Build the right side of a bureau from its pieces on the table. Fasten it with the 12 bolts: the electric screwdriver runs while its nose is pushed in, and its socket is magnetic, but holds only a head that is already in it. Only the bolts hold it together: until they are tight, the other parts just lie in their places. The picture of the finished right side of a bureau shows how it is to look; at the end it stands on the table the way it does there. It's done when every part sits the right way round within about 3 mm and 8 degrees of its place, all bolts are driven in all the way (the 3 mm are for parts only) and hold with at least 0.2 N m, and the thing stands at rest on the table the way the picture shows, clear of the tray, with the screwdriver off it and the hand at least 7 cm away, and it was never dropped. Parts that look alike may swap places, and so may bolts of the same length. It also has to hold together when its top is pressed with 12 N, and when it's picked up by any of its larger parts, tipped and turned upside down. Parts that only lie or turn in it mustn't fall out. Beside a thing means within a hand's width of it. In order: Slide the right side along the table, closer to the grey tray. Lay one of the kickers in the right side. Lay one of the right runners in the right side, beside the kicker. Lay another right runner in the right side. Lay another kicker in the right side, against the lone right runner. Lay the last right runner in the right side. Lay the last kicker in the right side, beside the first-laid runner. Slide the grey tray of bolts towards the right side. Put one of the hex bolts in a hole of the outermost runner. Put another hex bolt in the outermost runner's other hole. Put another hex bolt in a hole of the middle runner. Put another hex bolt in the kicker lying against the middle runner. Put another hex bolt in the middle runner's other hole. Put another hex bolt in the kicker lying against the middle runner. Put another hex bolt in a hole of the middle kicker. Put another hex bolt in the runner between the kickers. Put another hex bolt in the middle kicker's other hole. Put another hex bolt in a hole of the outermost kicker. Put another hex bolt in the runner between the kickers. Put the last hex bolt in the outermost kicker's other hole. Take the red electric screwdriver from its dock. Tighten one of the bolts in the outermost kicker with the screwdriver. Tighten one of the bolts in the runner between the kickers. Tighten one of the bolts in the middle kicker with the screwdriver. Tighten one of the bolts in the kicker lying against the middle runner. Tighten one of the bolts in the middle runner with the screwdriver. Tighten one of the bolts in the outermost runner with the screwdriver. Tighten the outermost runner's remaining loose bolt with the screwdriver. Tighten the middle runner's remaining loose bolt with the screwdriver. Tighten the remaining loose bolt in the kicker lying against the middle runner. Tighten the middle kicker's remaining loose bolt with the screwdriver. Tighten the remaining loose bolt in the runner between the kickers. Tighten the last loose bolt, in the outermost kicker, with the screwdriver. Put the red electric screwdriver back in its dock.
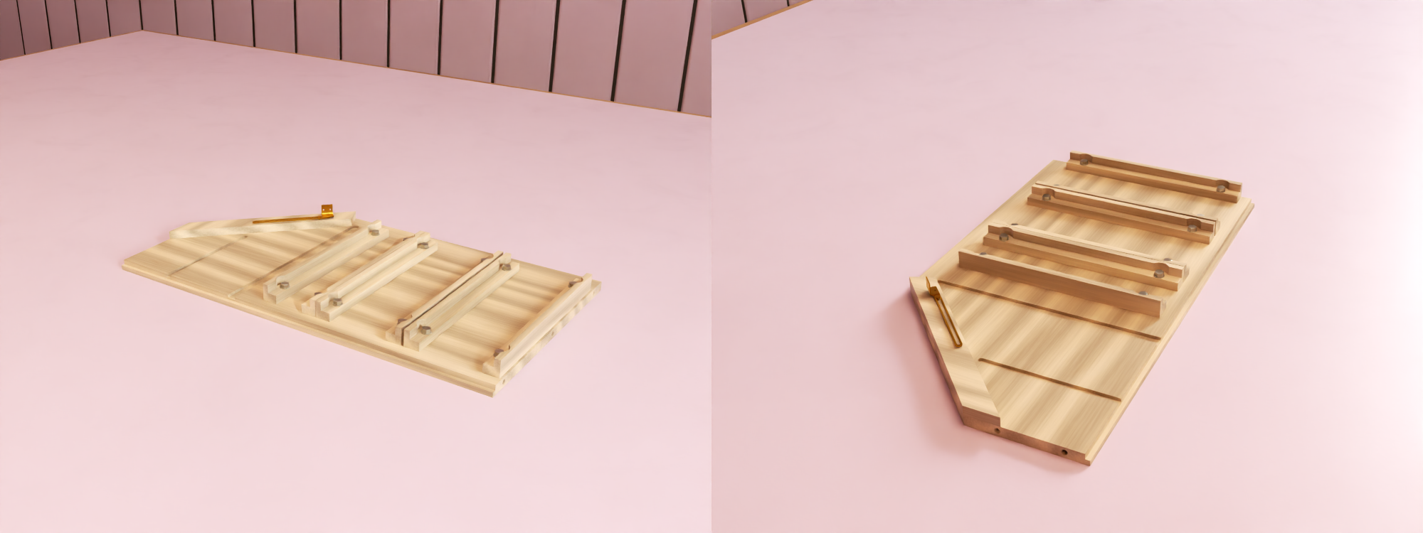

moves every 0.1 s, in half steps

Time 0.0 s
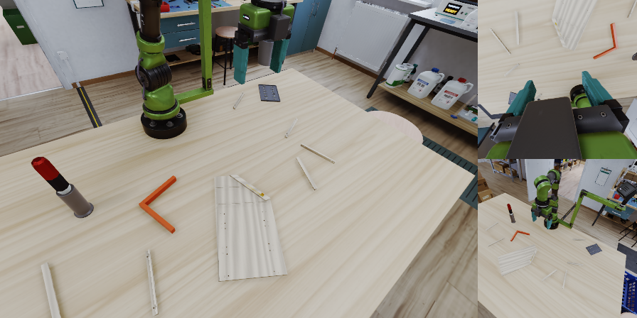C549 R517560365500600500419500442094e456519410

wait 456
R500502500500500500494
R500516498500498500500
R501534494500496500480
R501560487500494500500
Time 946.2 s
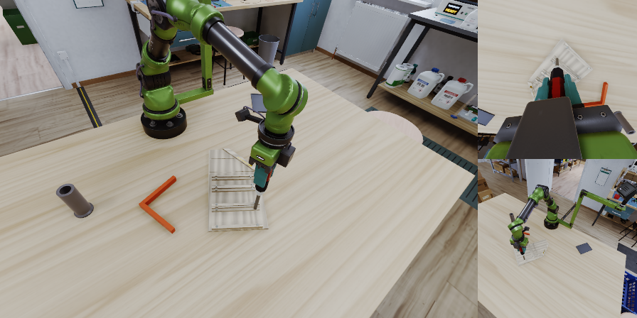C549 R525608328500600500443500418029e470534382

R500510500
hold
hold
R498510500
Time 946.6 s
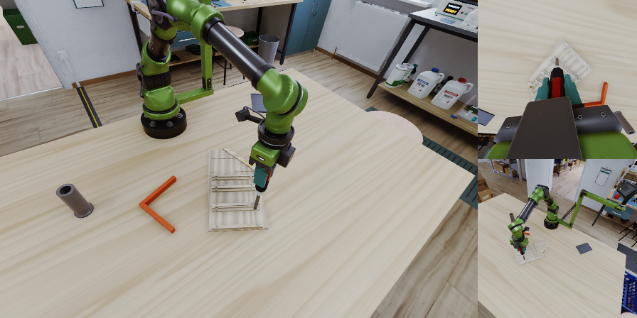C549 R525608328500600500443500418029e470534382

hold
R500510500
R500510500
hold
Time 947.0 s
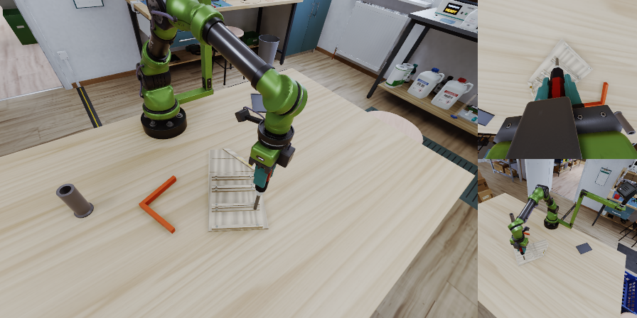C549 R525608328500600500443500418029e470534382

hold
hold
R498510500
R500512500
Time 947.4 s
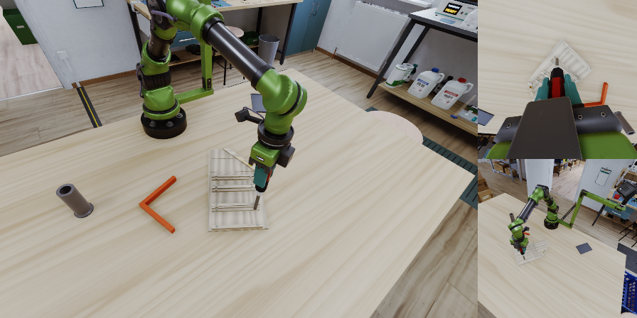C549 R524608328500600500443500418029e470534382

hold
hold
hold
hold
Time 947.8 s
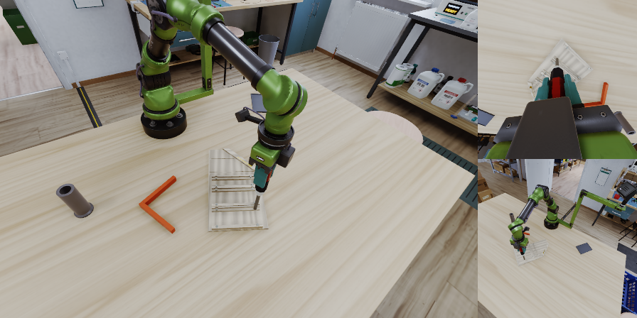C549 R525608328500600500443500418029e470534382

hold
hold
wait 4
R498504499
R498496499
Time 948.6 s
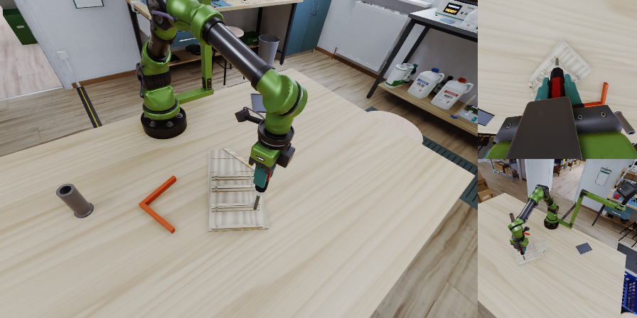C549 R524608328500600500443500418029e470534382

R492496492505500497500
R488500484509500494500
R485502479512500491500
R482504477512500491500
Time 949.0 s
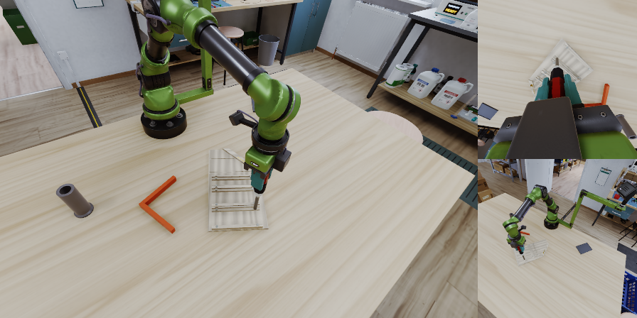C549 R522607326506600507443509418029e468536378

R482504476514500489500
R482506476516500488500
R482508476516500490500
R482508476516500490500
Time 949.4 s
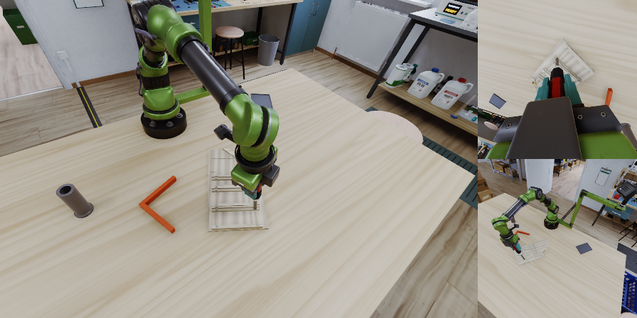C549 R519608321515597519445524420029e464540371

R482510477516500488500
R483510479514500490500
R488508484511500493500
R491504488509500494500
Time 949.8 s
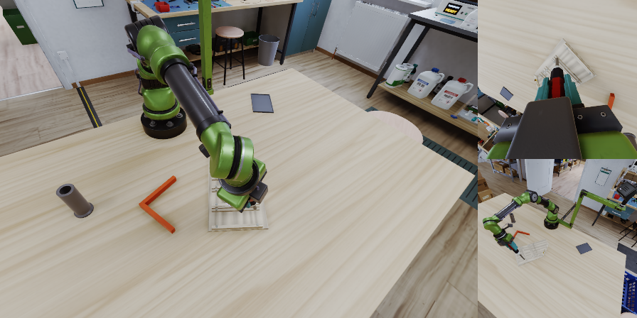C549 R516610317523592531448539424029e462546364

R494494491
R497480497
R507470511491500506500
R517470527482500512500
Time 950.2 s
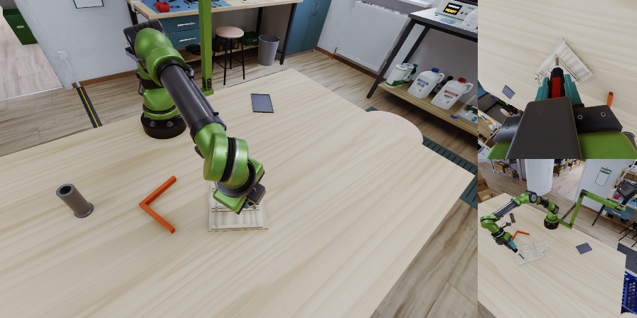C549 R515608315525591533448541425029e462546365

R526474539477500518500
R529478543474500521500
R532484546472500521500
R530488548474500519500
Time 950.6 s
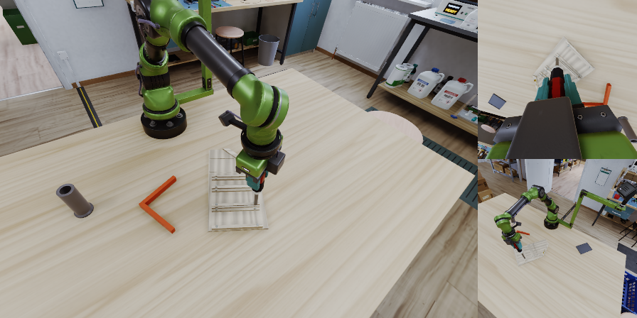C549 R521603325510599513444516419029e466536377

R526492539479500515500
R519496528484500512500
R510498516491500506500
hold
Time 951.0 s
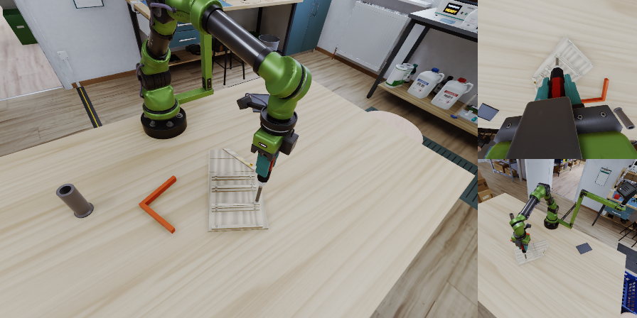C549 R525602332501600500443500418029e469532384

hold
hold
hold
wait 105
R497504503
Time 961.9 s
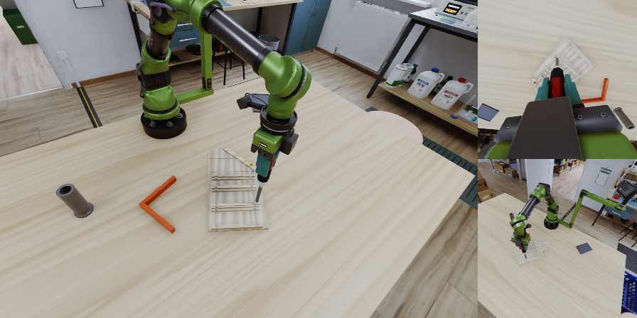C549 R525602332501600500443501418029e469532384

R493510504
R493510504
R494510501
hold
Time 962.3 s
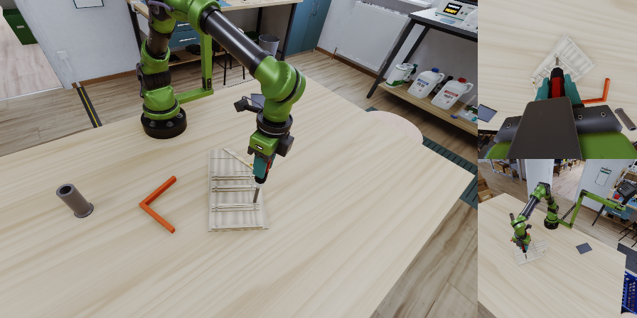C549 R524605333501600500443501418029e468531385

hold
hold
hold
R500500500
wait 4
R500500502
R500502502
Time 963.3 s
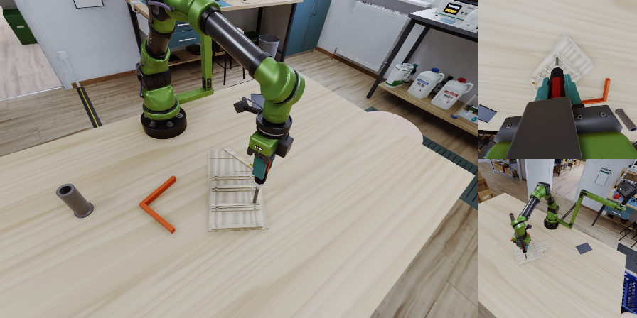C549 R524605333501600500443500418029e468531385

R500502500
R500502500
R500502500
R500502500
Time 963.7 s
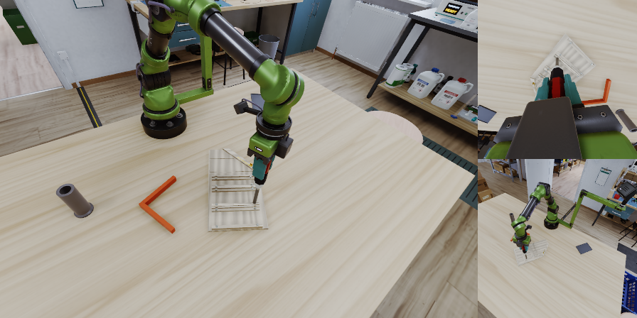C549 R524606333501600500443501418029e468532385

R500502500
hold
hold
R500504500
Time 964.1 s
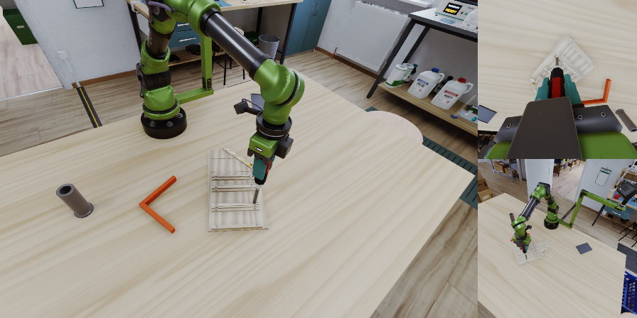C549 R524606333501600500443501418029e468532385

hold
R500506500
hold
hold
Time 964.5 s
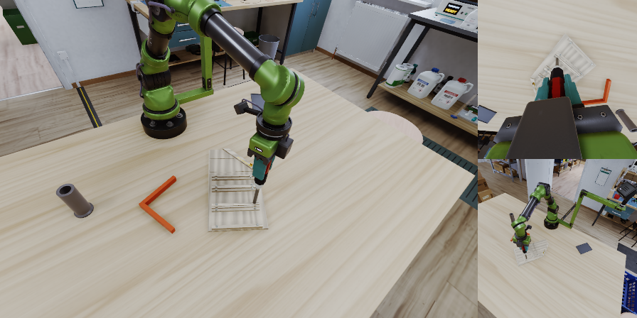C549 R524606333501600500443501418029e468532385

hold
hold
hold
hold
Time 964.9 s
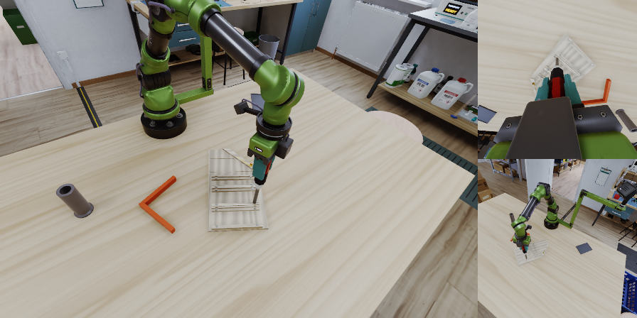C549 R524606333501600500443501418029e468532385

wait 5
R500506500
hold
hold
R500506500
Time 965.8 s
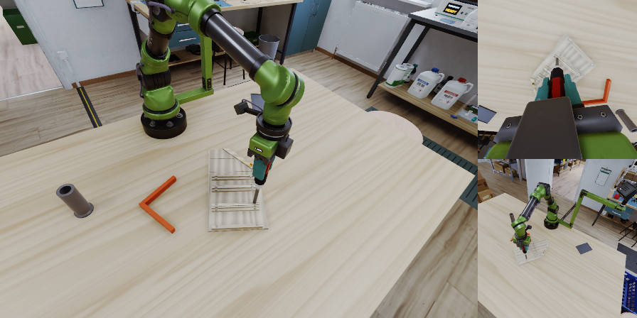C549 R524606333501600500443501418029e468532385

hold
hold
R500508500
hold
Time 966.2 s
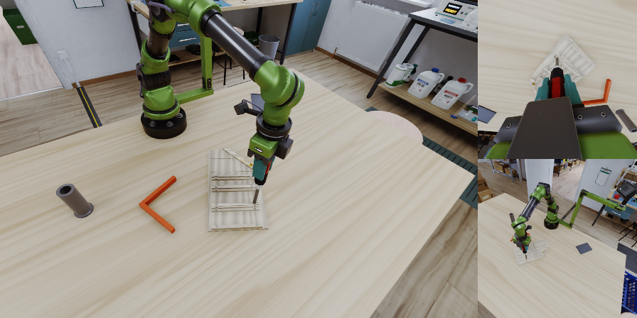C549 R524606333501600500443501418029e468532385

hold
hold
hold
hold
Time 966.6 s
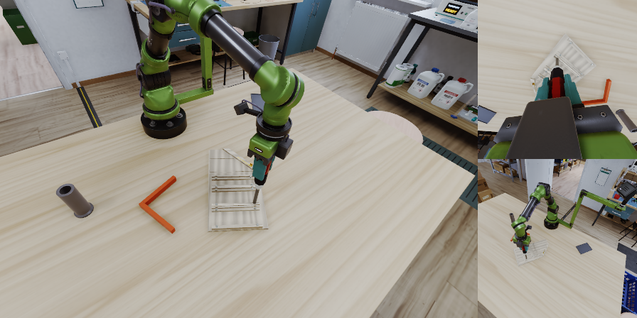C549 R524606333501600500443500418029e468532385

hold
hold
hold
R500508500
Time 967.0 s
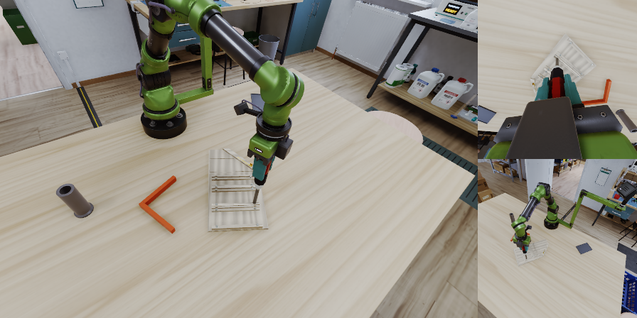C549 R524606333501600500443501418029e468532385

R500510502
R500510500
R500510500
hold
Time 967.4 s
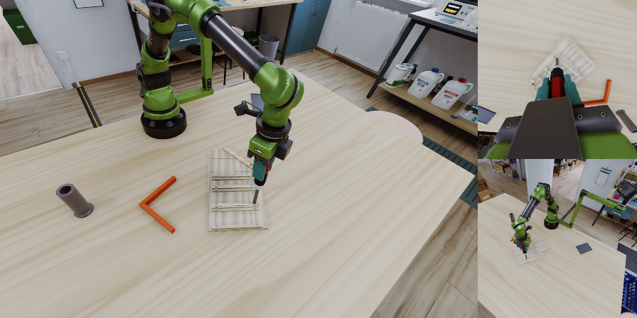C549 R524607333501600500443500418029e469532385

hold
hold
hold
hold
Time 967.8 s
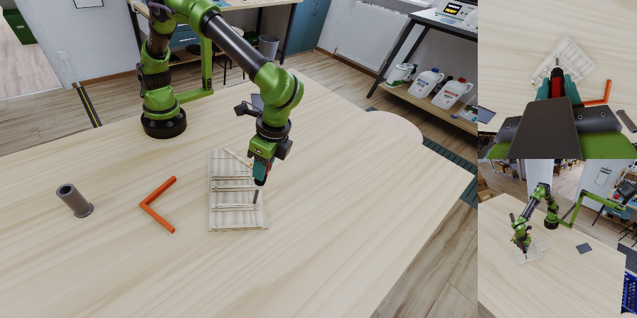C549 R524607333501600500443500418029e469532384

R500510500
hold
hold
hold
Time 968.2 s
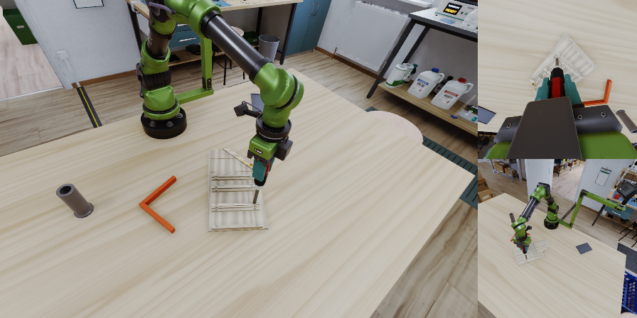C549 R524607333501600500443501418029e469532384

hold
hold
hold
hold
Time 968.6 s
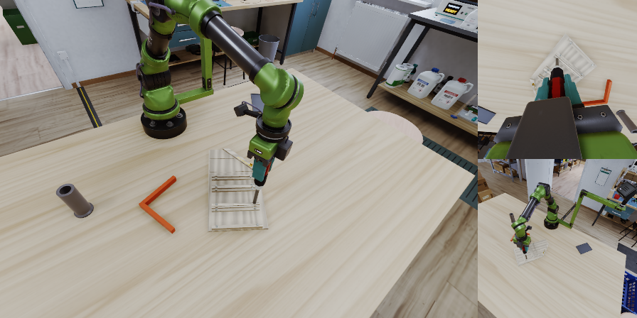C549 R524607333501600500443500418029e469532384

R500510500
hold
hold
hold
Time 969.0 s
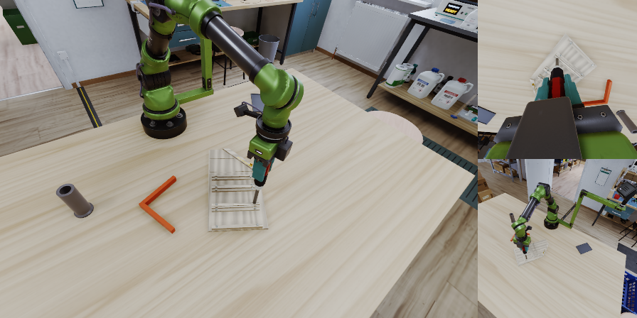C549 R524608333501600500443500418029e469532384

R500510500
hold
hold
hold
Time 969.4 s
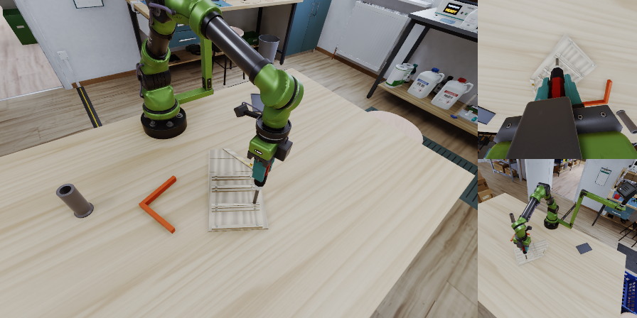C549 R524608333501600500443500418029e469532384

hold
hold
hold
hold
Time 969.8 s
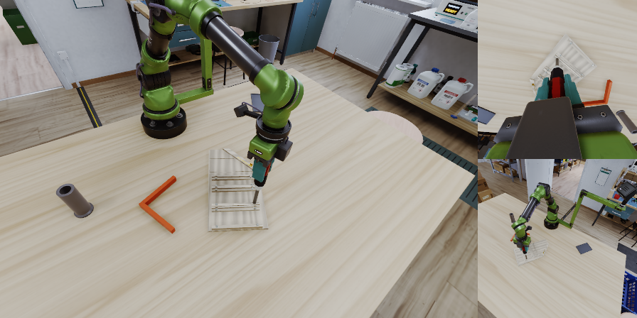C549 R524608333501600500443500418029e469532384

R498510500
R500510500
hold
R500510500
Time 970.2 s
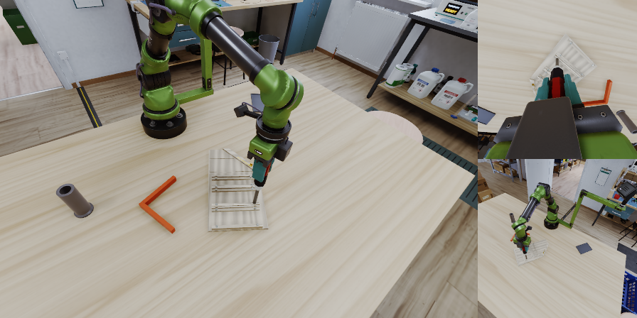C549 R524608333501600500443500418029e469532384

R500510500500500500500
hold
hold
R498512500
hold
hold
R500512500
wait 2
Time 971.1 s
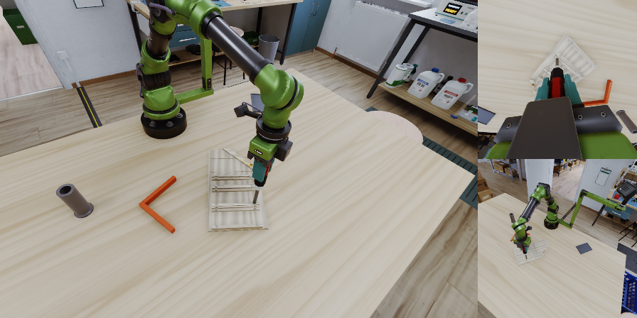C549 R524608333500600500443500418029e469532384

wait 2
R500508500
R500500502
R503494505499500502500
R507498513493500506500
R513502520489500507500
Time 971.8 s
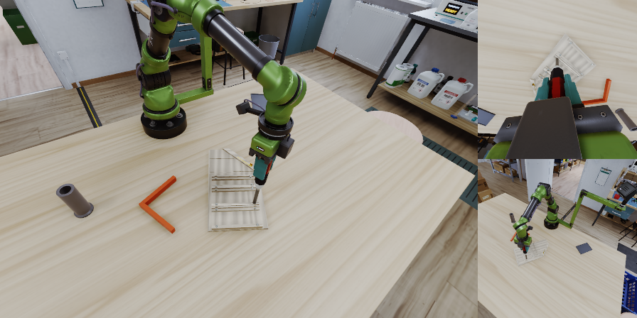C549 R525607333499600498443498418029e469531386

R516502523488500509500
R518504524486500511500
R519506526484500512500
R517506527484500512500
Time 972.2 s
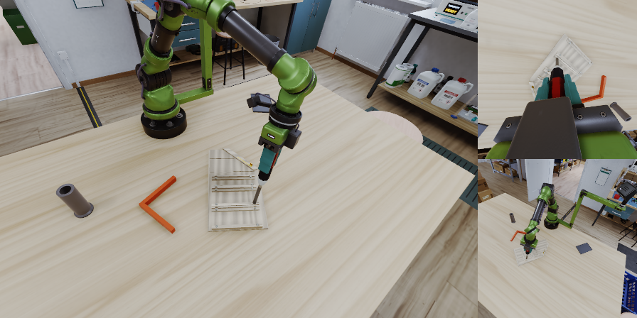C549 R528608339489598484444481420029e474531391

R516508525486500511500
R516510523486500511500
R516510523486500511500
R513510520488500509500
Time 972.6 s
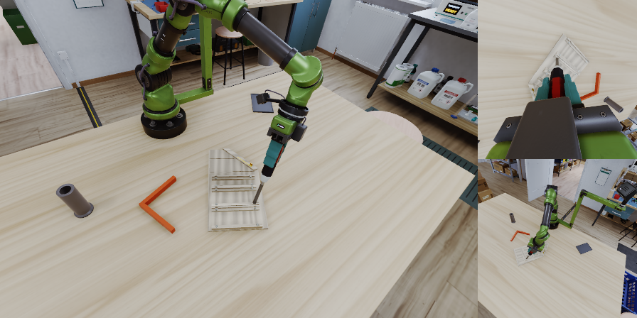C549 R532609344480593471447464423029e479532396

R510508514490500509500
R507500511495500505500
R504488507
R499476504505500497500
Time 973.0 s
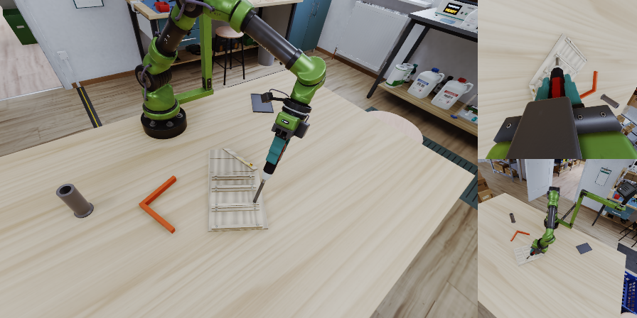C549 R533610346476591466448458425029e481532398

R492470500512500491500
R483470498519500485500
R478474495523500482500
R476480495524500482500
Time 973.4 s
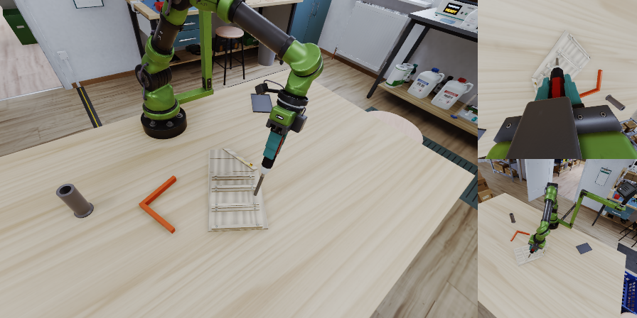C549 R530604346485596478445474421029e474529397

R474486494526500481500
R476492493524500482500
R480494494521500485500
R487496497516500490500
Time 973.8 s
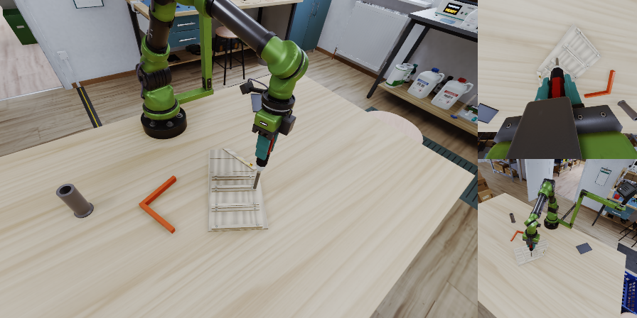C549 R525602345498600496443496418029e467527394

R494498499
hold
hold
hold
hold
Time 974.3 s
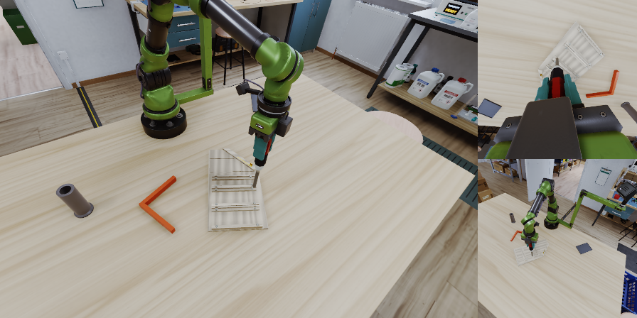C549 R524602345500600500443500418029e466527393

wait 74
R498500500
R495506503500500498500
R491512504
R493512504
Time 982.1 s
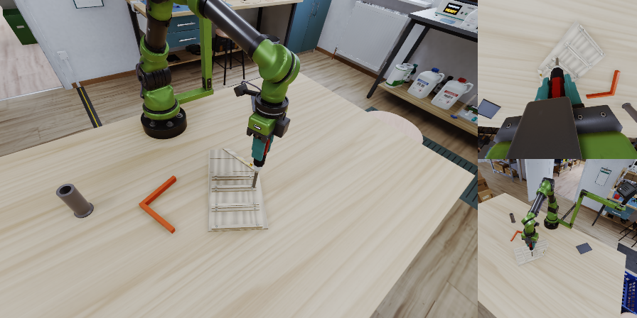C549 R523603345501600499443500418029e465526394

R497510503
hold
hold
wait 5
R500500500
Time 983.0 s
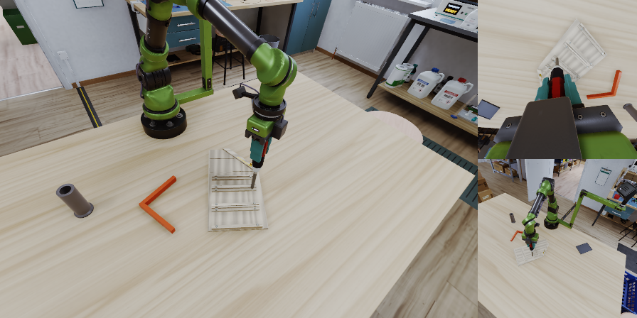C549 R523605346501600499443500418029e465526394

hold
R500502500
R500502500
R500502500
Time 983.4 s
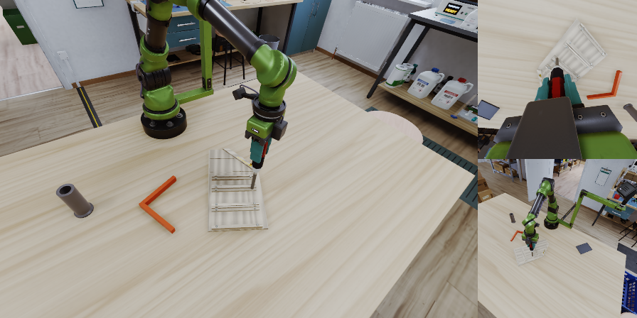C549 R523605346501600499443500418029e465526393

R500502500
R500502500
R500502500
hold
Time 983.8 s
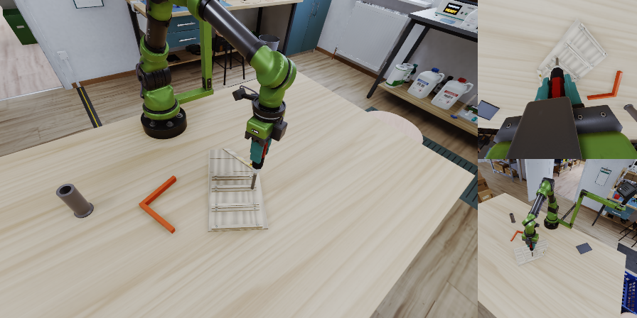C549 R523606346501600500443500418029e465526393

hold
R500504502
hold
hold
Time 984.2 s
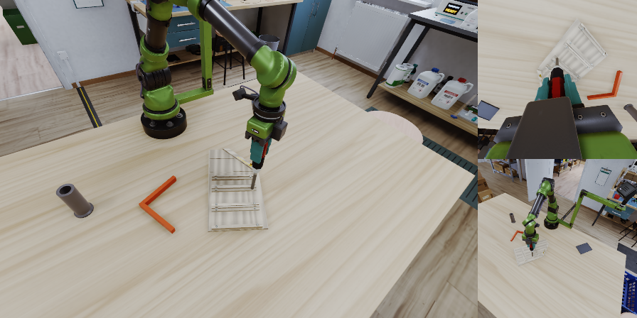C549 R523606346501600499443500418029e465526393

R500504500
R500506500
hold
hold
hold
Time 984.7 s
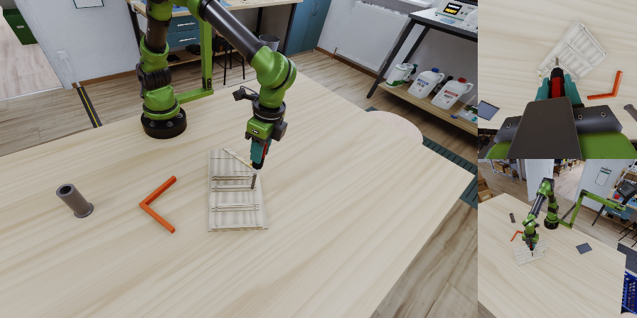C549 R523606346501600499443500418029e465526393

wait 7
R500506502
hold
R500506500
R500506500
R500508500
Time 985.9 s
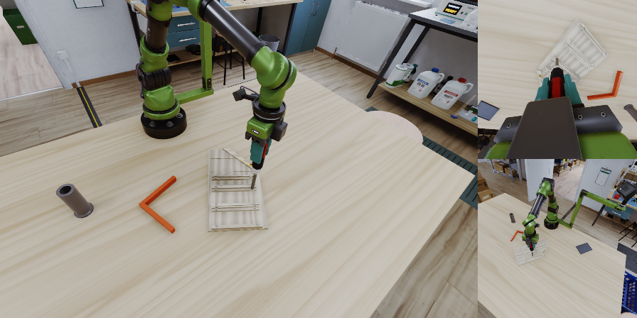C549 R523606346501600499443500418029e465526393

hold
hold
hold
hold
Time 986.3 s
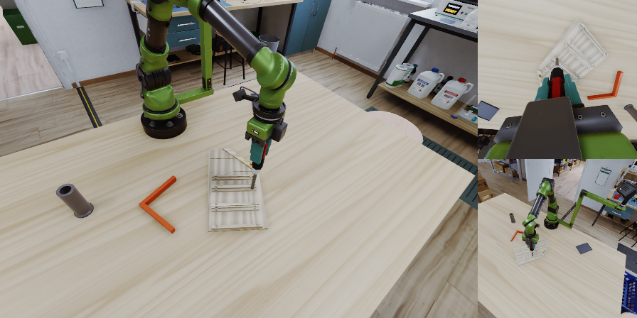C549 R523606346501600499443500418029e466526393

hold
hold
hold
hold
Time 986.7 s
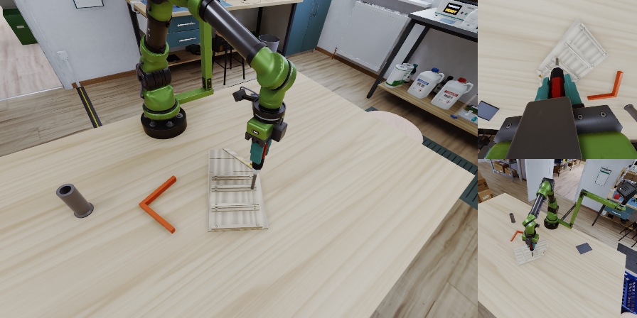C549 R523606346501600499443500418029e466526393

hold
R500508500
R500510500
R500510498
